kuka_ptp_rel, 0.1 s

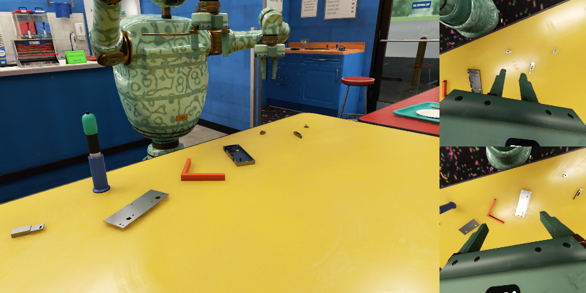R joints 135 19 -94 102 -93 110 -134, 410 -35 350, 0 0 -100, 0 100 0, 110. L joints 105 67 -76 130 148 -128 77, 386 278 245, 0 0 -100, 54 84 0, 29. Torso joints 255. Base. Camera 1205 -682 411, -72 61 -35, 65 76 -3

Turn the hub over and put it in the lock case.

L: PTP_REL {A1 -4.92, A2 0.26, A3 1.38, A4 1.14, A5 -4.71, A6 2.19, A7 -8.49}
